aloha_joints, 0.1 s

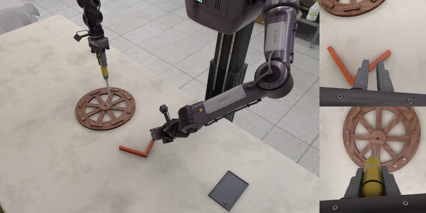R joints 47 80 -63 105 -67 -2 116, 420 -359 1007, 10 21 -97, -7 -97 -22, 29. L joints 57 33 -100 73 -32 17 16, 458 35 859, -5 -66 -75, -94 28 -19, 13. Torso joints 895. Base. Camera 950 569 1739, -50 -51 -70, -71 70 -1
[0.991, 0.570, -1.747, 1.266, -0.563, 0.304, 0.272, 0.12, 0.825, 1.390, -1.107, 1.831, -1.164, -0.029, 2.020, 0.27, 0.895, 0.000, 0.000, 0.000]

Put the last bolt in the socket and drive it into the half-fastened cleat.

[1.050, 0.667, -1.804, 1.337, -0.601, 0.260, 0.185, 0.12, 0.814, 1.425, -1.104, 1.742, -1.191, -0.048, 2.043, 0.00, 0.895, 0.000, 0.000, 0.000]
